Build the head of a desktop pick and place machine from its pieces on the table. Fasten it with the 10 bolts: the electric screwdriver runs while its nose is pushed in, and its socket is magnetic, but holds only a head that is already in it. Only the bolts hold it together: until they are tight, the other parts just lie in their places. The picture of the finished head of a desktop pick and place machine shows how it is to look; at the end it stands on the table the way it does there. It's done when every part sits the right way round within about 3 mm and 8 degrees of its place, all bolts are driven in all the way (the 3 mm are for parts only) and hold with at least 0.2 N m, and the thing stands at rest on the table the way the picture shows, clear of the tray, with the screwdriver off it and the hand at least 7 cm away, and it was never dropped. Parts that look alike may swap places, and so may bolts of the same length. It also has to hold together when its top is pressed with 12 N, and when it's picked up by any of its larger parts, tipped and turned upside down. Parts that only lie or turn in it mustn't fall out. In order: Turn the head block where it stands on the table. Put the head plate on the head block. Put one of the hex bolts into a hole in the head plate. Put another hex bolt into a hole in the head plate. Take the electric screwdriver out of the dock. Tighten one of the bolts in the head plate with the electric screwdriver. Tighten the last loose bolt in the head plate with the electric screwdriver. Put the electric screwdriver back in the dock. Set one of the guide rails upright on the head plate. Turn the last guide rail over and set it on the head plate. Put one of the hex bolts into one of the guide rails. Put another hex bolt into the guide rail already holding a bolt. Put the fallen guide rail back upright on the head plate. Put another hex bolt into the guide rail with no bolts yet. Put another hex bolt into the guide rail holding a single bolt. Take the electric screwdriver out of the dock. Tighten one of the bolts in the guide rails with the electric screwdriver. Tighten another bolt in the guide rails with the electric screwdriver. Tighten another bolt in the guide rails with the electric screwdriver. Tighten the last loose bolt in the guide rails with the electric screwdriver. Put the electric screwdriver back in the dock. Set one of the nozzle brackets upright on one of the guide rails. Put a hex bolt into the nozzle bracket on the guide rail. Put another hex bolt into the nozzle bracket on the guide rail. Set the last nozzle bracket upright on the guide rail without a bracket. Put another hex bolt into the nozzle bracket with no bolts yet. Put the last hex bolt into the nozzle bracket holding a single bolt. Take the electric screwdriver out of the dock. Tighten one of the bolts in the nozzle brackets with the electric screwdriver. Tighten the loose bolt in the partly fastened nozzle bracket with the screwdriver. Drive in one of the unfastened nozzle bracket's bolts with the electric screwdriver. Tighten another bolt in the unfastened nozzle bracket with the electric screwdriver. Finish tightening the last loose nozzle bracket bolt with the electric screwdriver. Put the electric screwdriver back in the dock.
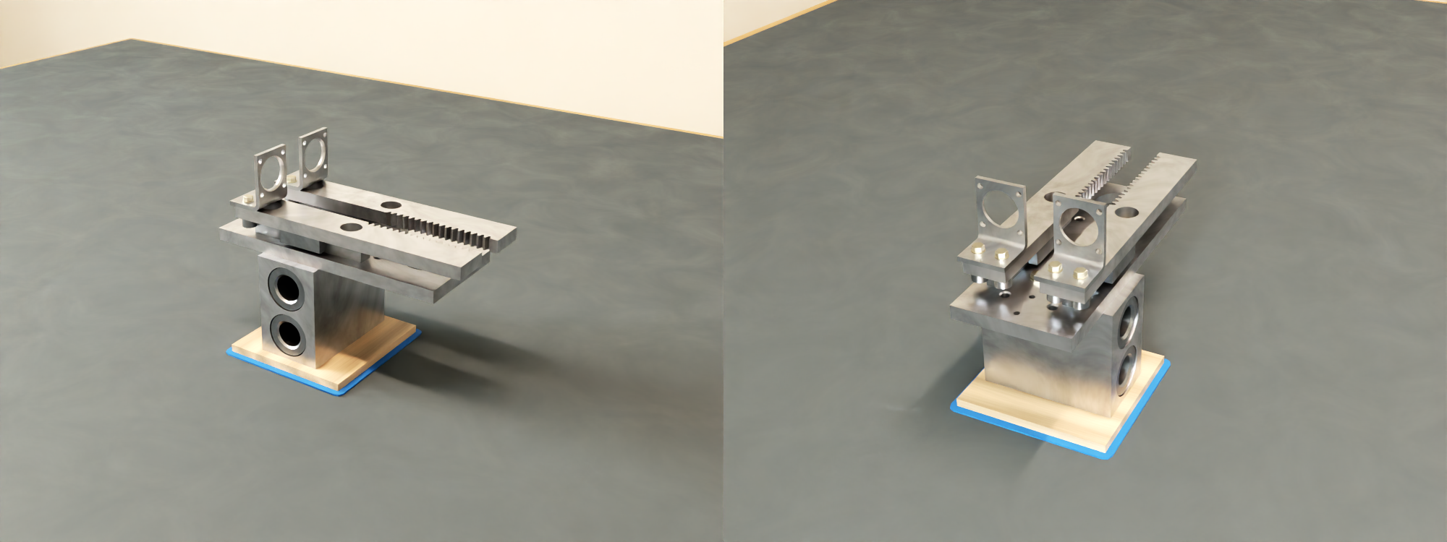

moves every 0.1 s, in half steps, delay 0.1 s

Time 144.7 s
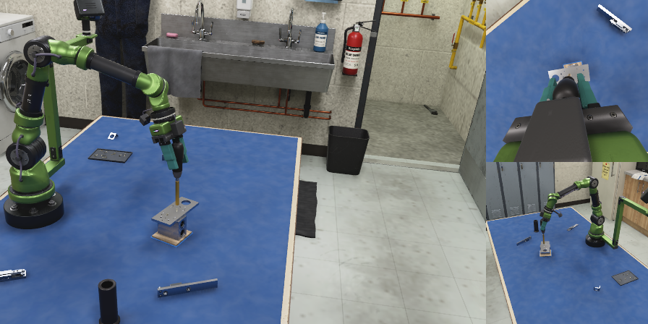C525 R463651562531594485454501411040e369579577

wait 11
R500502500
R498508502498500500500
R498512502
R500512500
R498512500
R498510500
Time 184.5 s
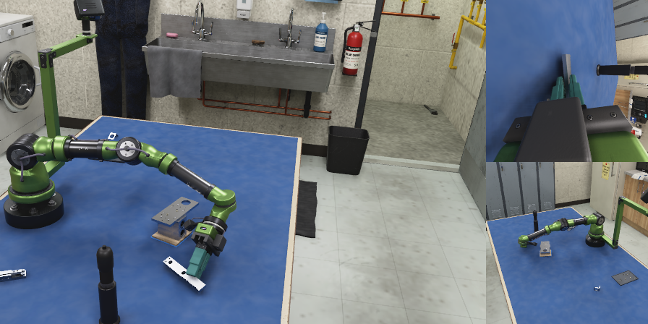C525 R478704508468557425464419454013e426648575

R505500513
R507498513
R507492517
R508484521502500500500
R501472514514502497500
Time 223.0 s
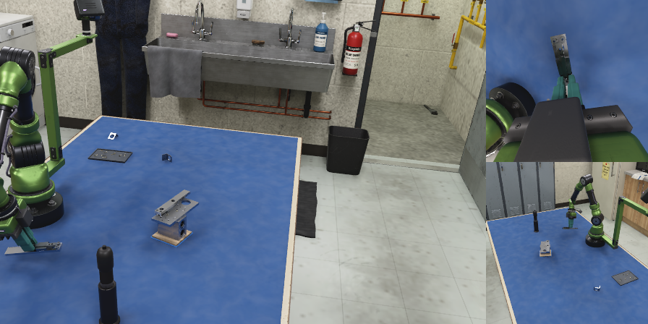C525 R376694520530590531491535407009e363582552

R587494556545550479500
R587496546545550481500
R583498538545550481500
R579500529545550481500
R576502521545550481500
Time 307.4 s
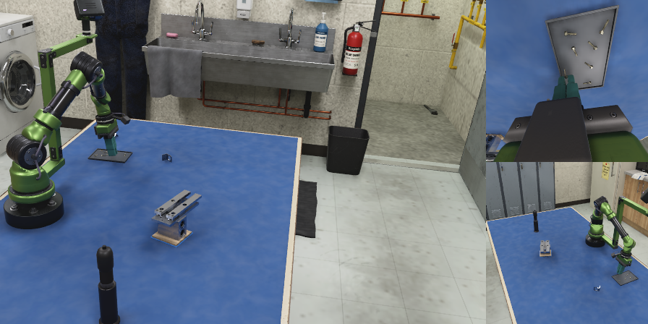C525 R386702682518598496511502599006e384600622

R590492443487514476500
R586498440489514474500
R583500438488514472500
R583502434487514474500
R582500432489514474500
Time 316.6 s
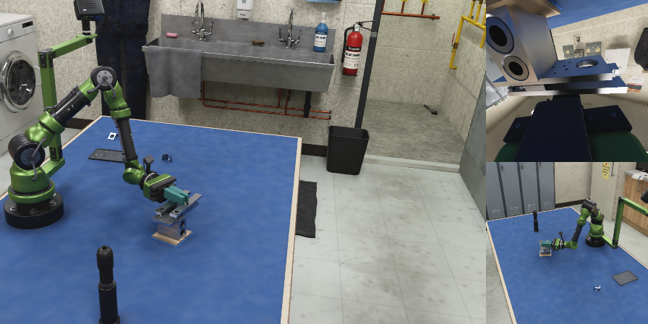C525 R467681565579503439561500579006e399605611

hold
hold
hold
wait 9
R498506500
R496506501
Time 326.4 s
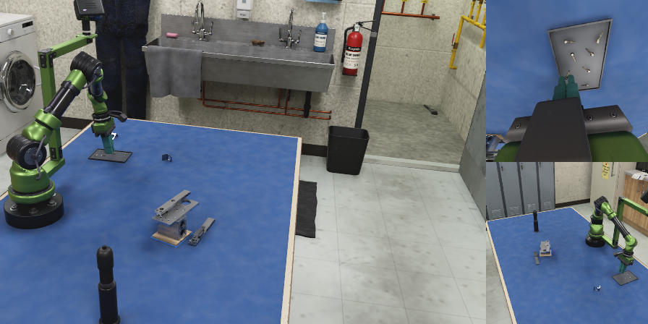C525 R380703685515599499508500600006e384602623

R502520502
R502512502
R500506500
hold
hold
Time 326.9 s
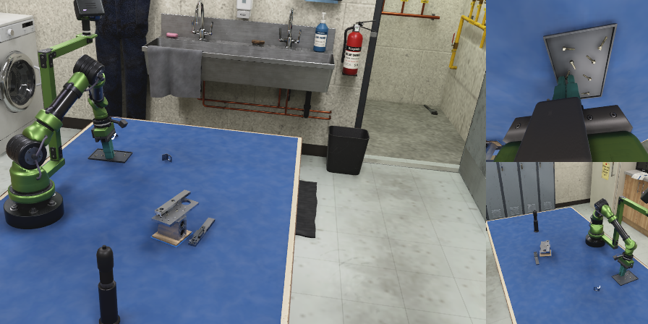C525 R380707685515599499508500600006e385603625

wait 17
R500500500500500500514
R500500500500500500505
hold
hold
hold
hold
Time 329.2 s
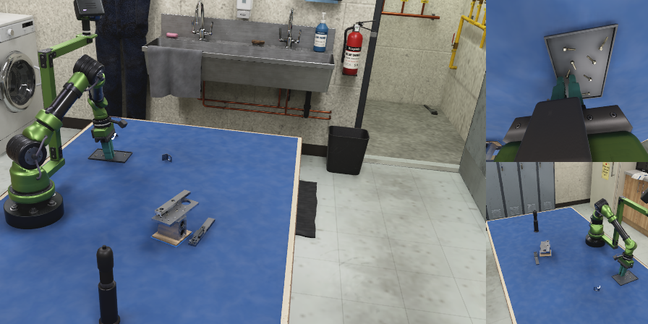C525 R381707685515599499508500600011e385603625

R500498502
R500490502
R500482500
R502474498500500502500
R501472496499500504511
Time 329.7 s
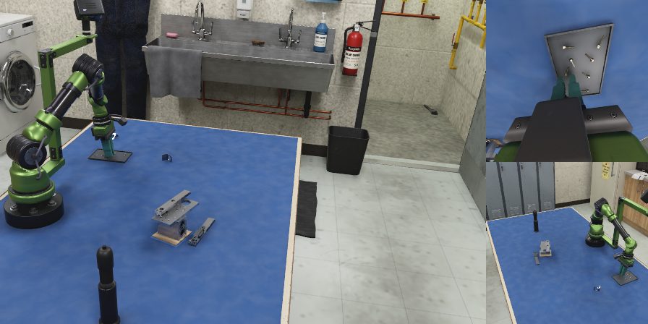C525 R381703685514599499508499600011e384602623

R500482498499500504500
R500498500501500504500
R500514498501500504500
R500520498
R500516500
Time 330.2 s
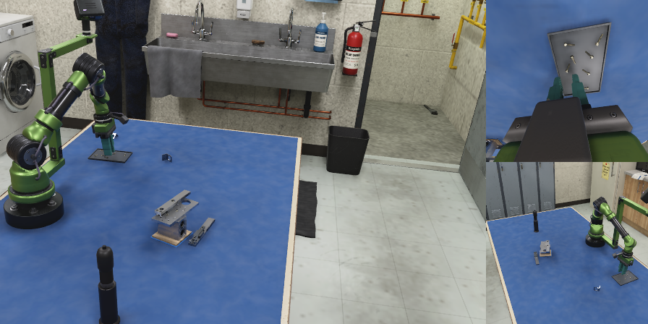C525 R381703685511599499508500600022e386602622

R500510500
hold
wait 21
R500500500500502500489
R500500500500506500500
R498502500500514500500
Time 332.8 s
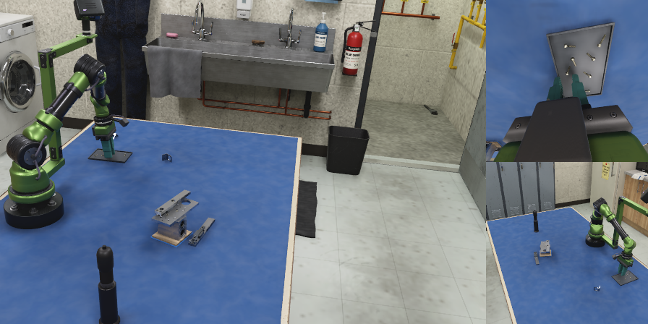C525 R381704685511599499509500600022e386602623

R498504500500524500500
R500504498500530500500
R504504497500534500500e503506504
R502504498500536500500
R500504498500534500500e511510502
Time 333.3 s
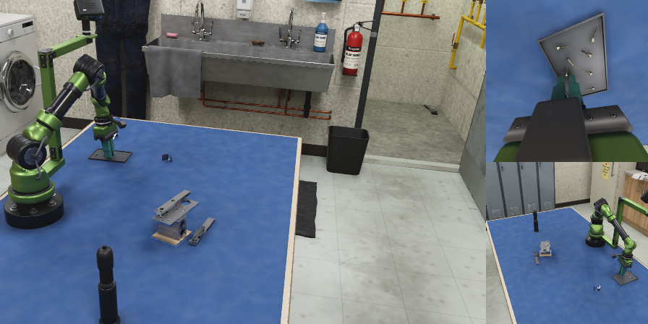C525 R381705684511599497531500595011e385603624

R500502498500530500500
R501502496500526500500
R497504496500520500500
R498504498500512500500
R500504500500506500500
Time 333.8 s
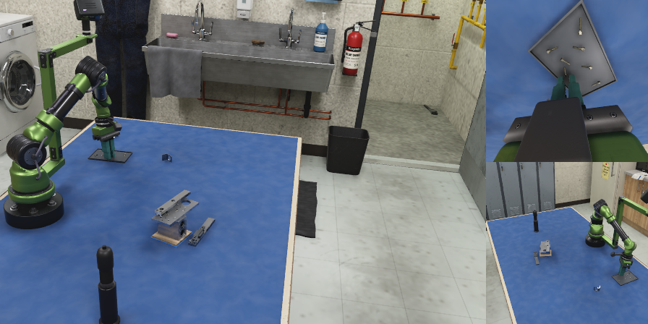C525 R380706684509599494556500583011e386604624

R500504502
R500504502
hold
R500504500
R500504500500500500489
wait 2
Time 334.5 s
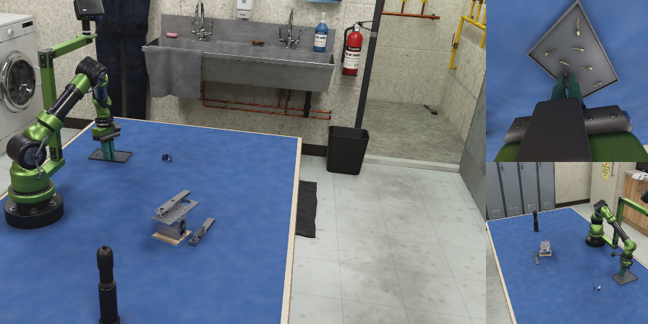C525 R380707684509599494557500582011e386605625

hold
R500504502
hold
hold
hold
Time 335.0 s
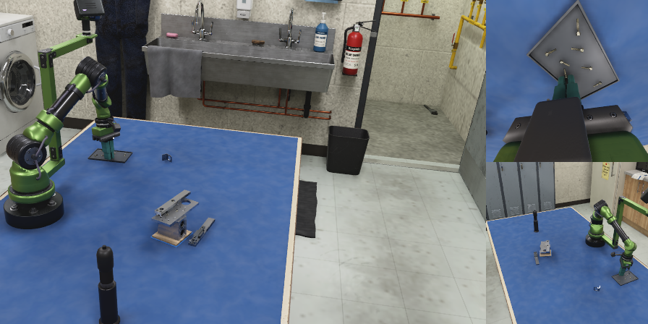C525 R380707684509599494557500582006e386605625

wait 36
R500498500
R502484498
R516474491497500495500e501488485
R548478476493502487500
R574484461488504482500
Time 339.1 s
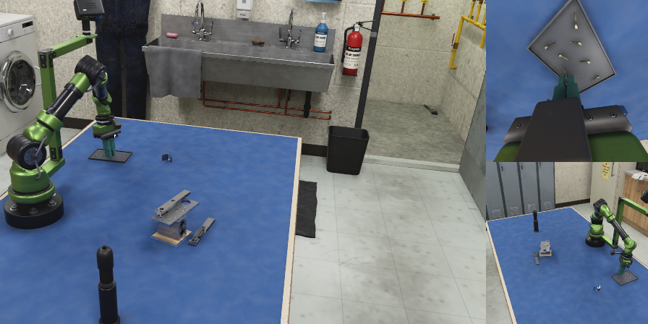C525 R385703681514599492558499582006e386603622

R584490450486506480500
R587494448485506478500
R591496445485506477500
R592496441485506477500
R587494435485506477500
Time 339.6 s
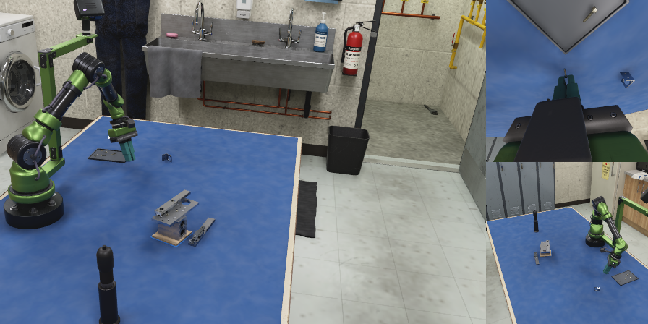C525 R409701667532592477562498578006e386600619

R582492432483506477500
R577490429483506477500
R576488430483506477500
R576486430483506477500
R573484428482506479500
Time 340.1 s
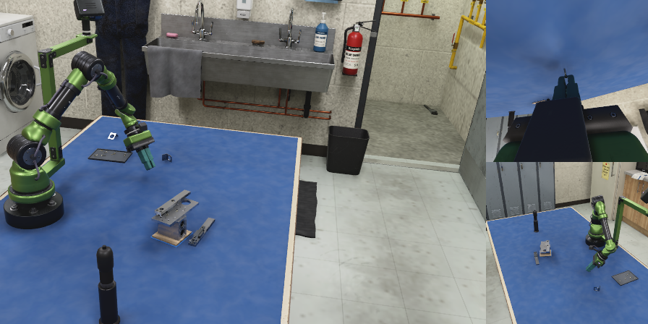C525 R431698648549579462566496575006e387598617

R571482426482506479500
R566480425481506477500
R562476422481506477500
R559474421482504479500
R559472417480504480500e512500489
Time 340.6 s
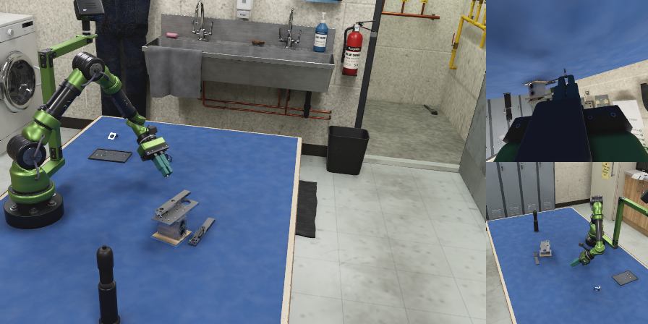C525 R447693629559562448569495573006e387598616

R557468417480506480500
R557464417480506480500
R555460419478504480500
R549462421478504480500
R541462420478504480500
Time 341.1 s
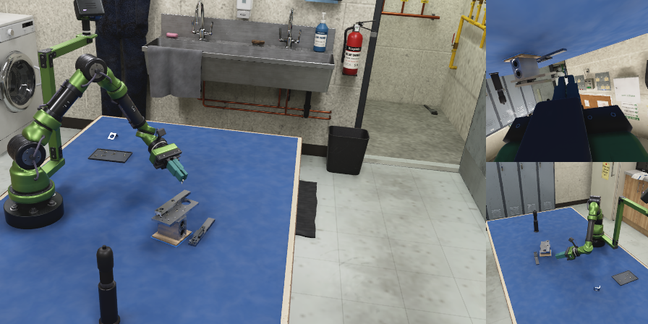C525 R463684606566538435571497570006e390599613

R536458417476504480500
R532460418476504480500
R526466417476504482500
R519478425478504484500
R513498444485502489500
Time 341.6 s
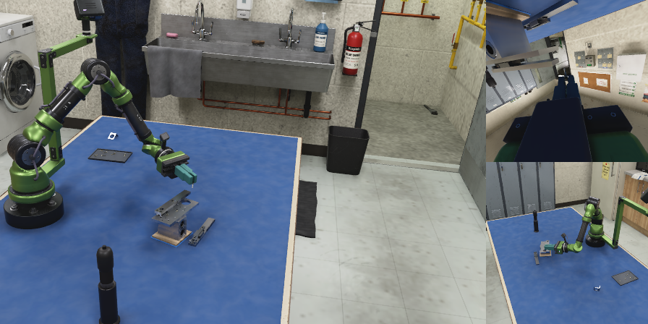C525 R472674584568511427573499568006e393601613

R508514468491500494500
R503514485495500497500
R501510496
hold
hold
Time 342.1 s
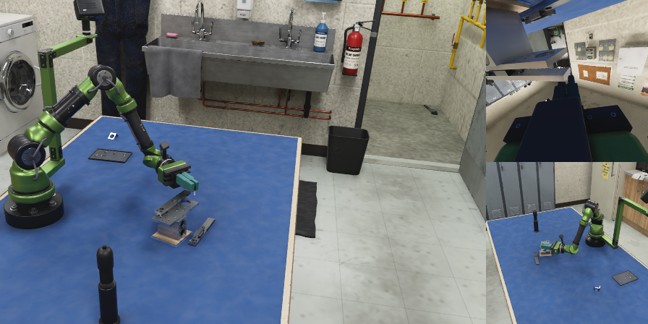C525 R473676577568503426574500568006e397606615

hold
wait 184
R493498495500502500500
R483494489500506500500
R467488478500512500500
R451486469500516500500
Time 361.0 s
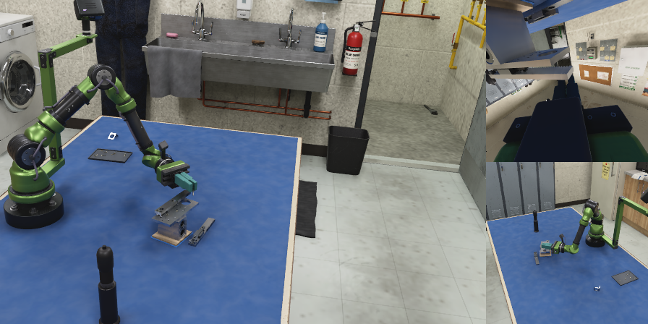C525 R471675576565504424576500565006e396604614

R444484464500518500500
R444486464500516500500e487478484
R456498472500512500500
R473514485500508500500
R487518495
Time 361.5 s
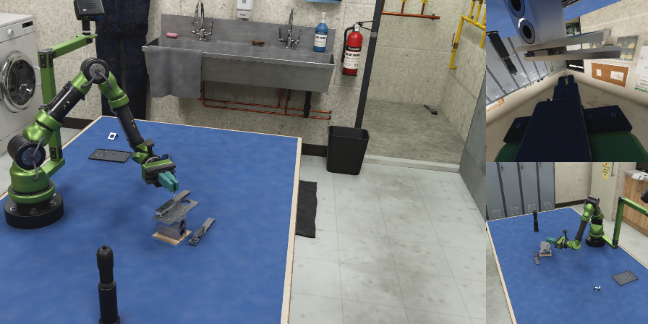C525 R457673568555504416584500555006e394600612

R495512497500502500500
hold
hold
hold
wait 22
R496502491
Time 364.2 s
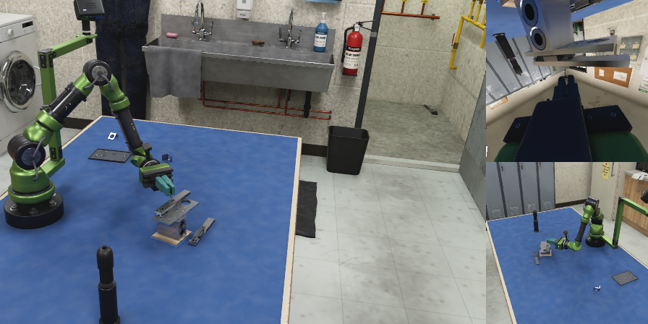C525 R456675567554504416584500554006e395601612

R490504480
R483504467
R479506459
R480510463
R484514473500500498500
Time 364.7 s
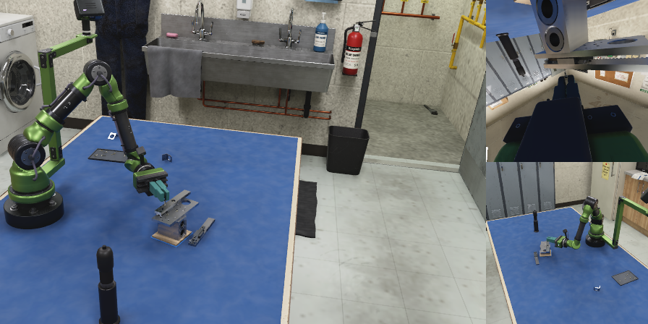C525 R452676559554504416584500554006e395601611

R491514484
R499514494
R502510500
hold
R502502502
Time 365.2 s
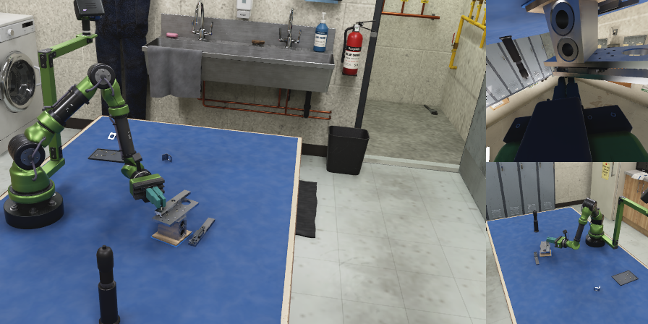C525 R451680557554503416584499554006e398603611

R502504502
hold
hold
R498500502
hold
R498502500
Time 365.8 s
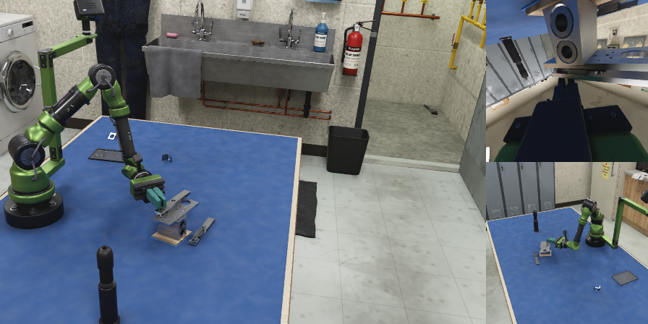C525 R451680557554503416584499554006e398604611

hold
R500500498
R501502496
hold
R502500500
hold
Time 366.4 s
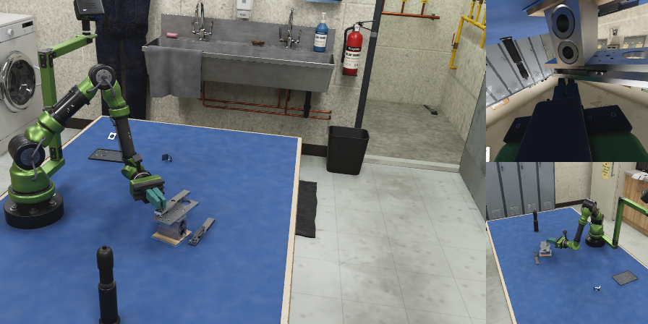C525 R451680557554503416584499554006e398604611

R502502502
hold
R501502504
hold
R500500500
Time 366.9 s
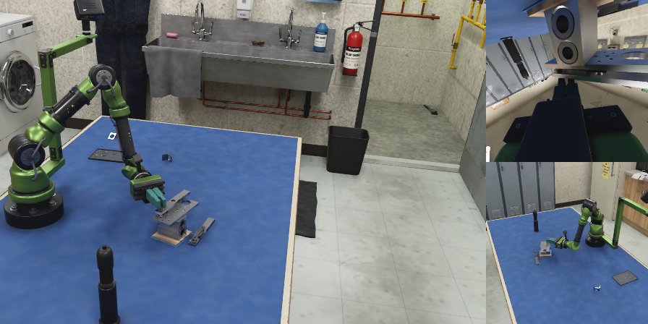C525 R451681557553503416585500553006e398604611

hold
R500500498500500500500
hold
hold
hold
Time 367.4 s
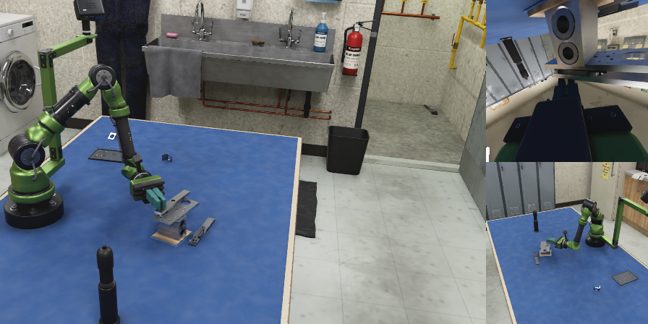C525 R451681557554503416584500554006e398604611

R500500502
hold
hold
hold
hold
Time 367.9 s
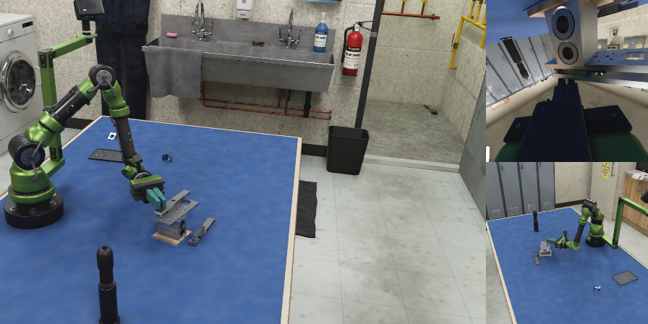C525 R451681557554503416584500554006e398604611

hold
hold
hold
hold
hold
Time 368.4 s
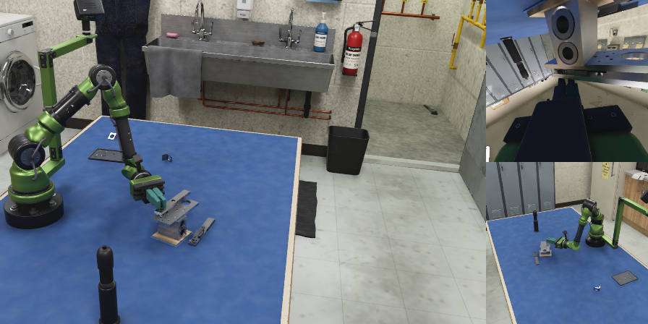C525 R451681557554503416584500554006e398604611

hold
hold
R500502500
hold
hold
hold
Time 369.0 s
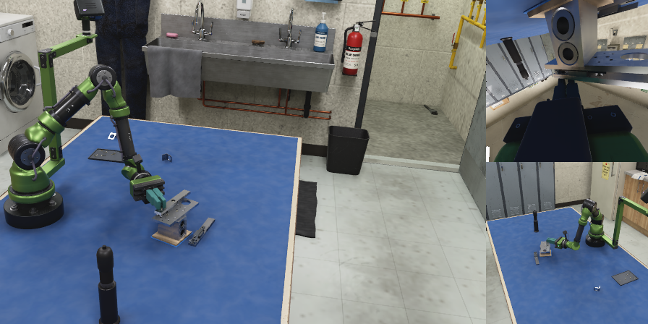C525 R451681557554503416584500554006e399605611

hold
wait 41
R500500500500500500514
R500500500500500500506
hold
hold
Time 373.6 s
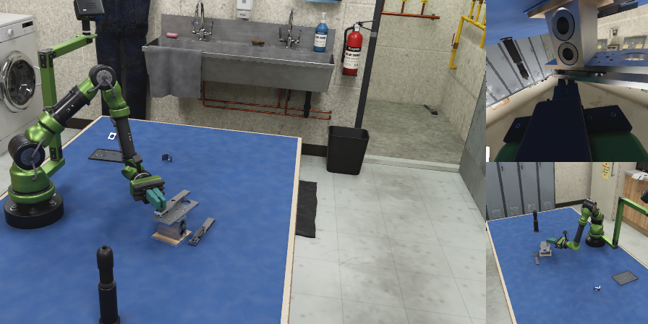C525 R451681557554503416584500554016e399605611

hold
hold
R498496502
R497488507
R494476511
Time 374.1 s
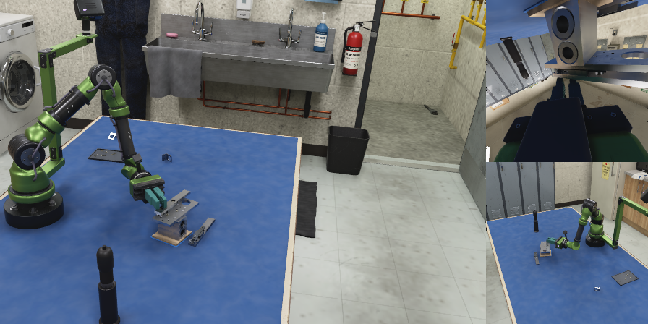C525 R451680557554503416584500554012e398604611

R491464514
R487450509502506502500
R487440497505516505500
R485448478512530510500
R483468465521546514500
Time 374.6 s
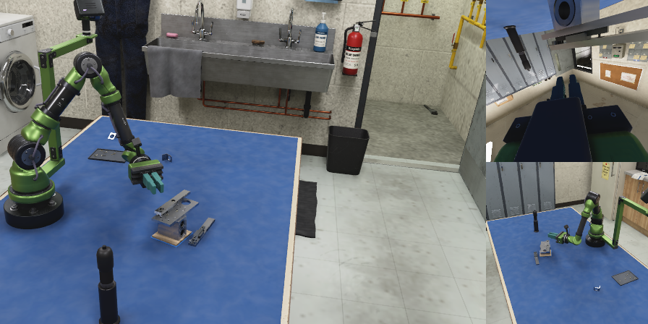C525 R448668558546507412588500547012e389595607

R482490463528552517510
R484504471534552518500
R487510484540548516500
R493512497546544513500
R504514507551540510500
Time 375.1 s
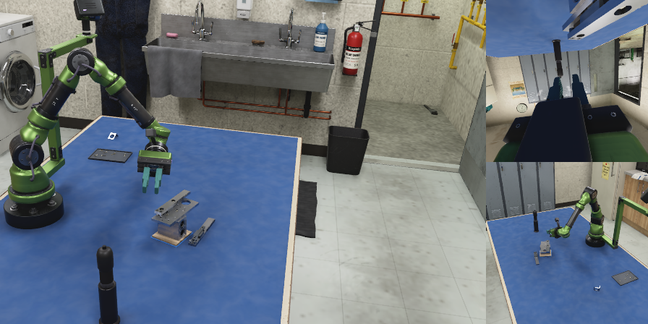C525 R444667551500540408600508503022e388590597

R511514516555536507500
R524514526556532503500
R537516531559528498500
R552516534560524492500
R562514534560520486500
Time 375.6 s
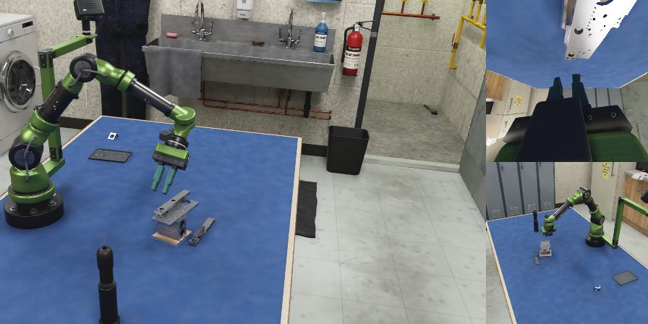C525 R452671558474583451596517478022e396593586

R570520535559518480500
R578530531556516474500
R580546523550512474500
R578564511542510473500
R570576504534508475500
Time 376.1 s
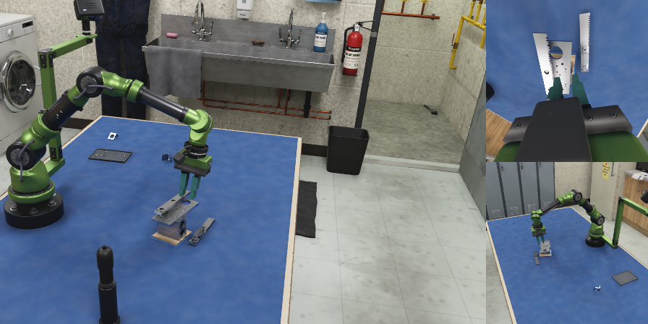C525 R471679565488599496596510472022e402598576

R560580504528506476500
R542574504522506479500
R517562505514504487500
R501544504
R496526503502500498500
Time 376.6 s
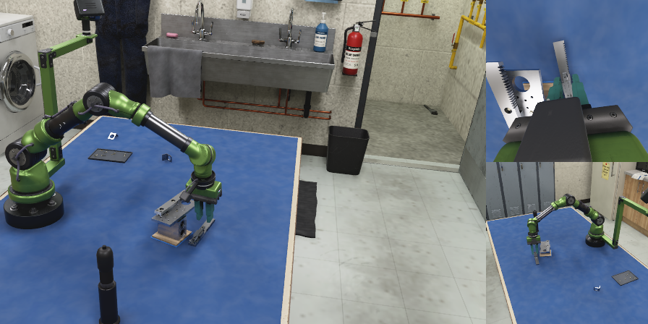C525 R482698566505599516595500469022e410607566

R496514501
hold
hold
hold
R500500498
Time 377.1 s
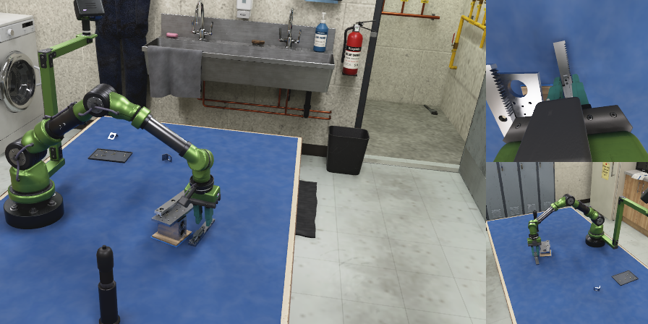C525 R481700566506598517595500469022e410607565

hold
hold
hold
hold
hold
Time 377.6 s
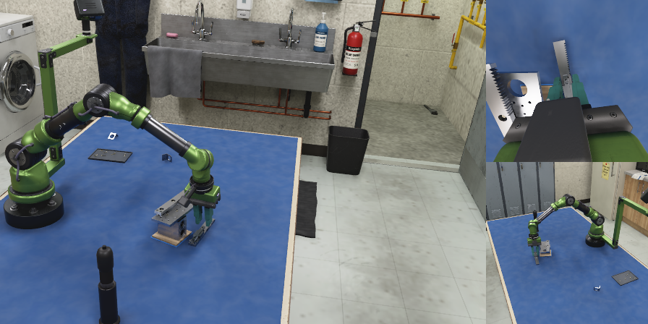C525 R481700566506598517595500469022e410607565

hold
hold
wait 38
R498506500
R496516501
R496520499
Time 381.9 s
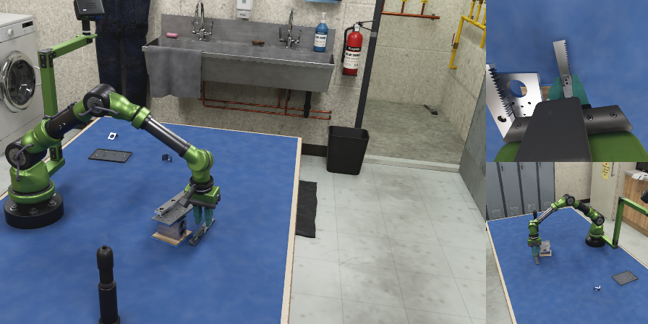C525 R481701566506598517595499469022e410607565

R498520498500502502500
R502516500
R502510502
R500506500
hold
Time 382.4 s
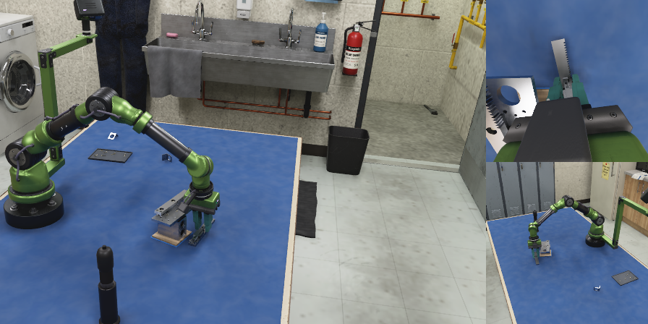C525 R481705566505598517595500468022e411609565

hold
R500500500500500500478
hold
hold
hold
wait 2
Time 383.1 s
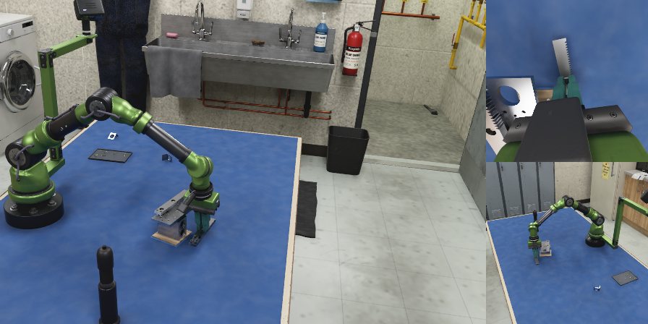C525 R481705566505598517595500468009e411609565

hold
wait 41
R500496500
R504484499
R509470496
R522454489
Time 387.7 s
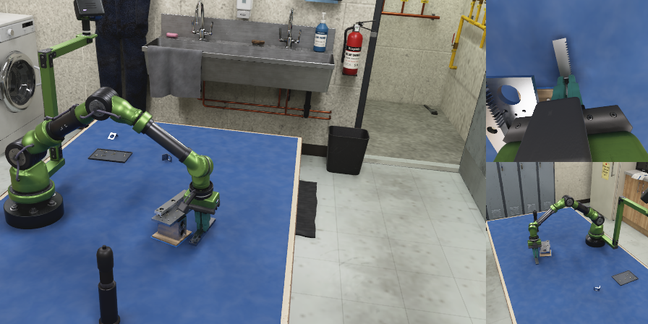C525 R482703566505598517595500468009e411609565

R525442485500500502500
R500434482503502514500
R465430479507504523500
R438430476510506531500
R420434476511506534500
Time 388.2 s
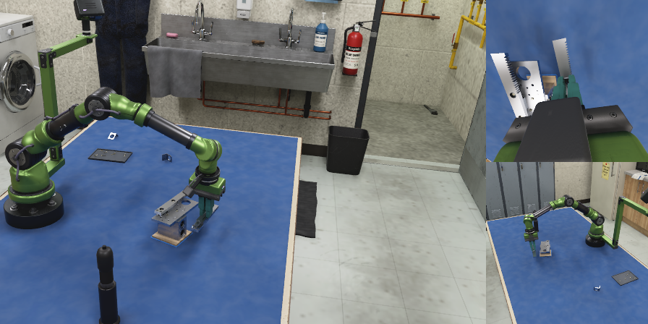C525 R481688562497598519594510467009e410609564

R407444476514506538500
R401454477516508540500
R394470479519510543500
R391484483519512545500
R393502487524514546500
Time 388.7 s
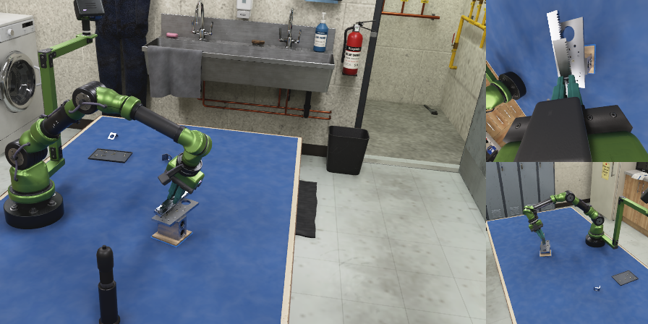C525 R457674555466588533582545464009e404603559

R400518492526516546500
R412542499525516544500
R423560503524516538500
R431570502523516534500
R441572500520516531500
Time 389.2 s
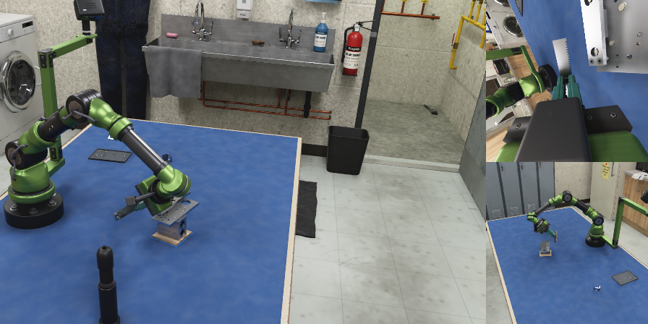C525 R430684554442556559548582469009e405610547

R457570499515512522500
R473566499507506513500
R488556500e520538496
R496542501500500502500
R500526502
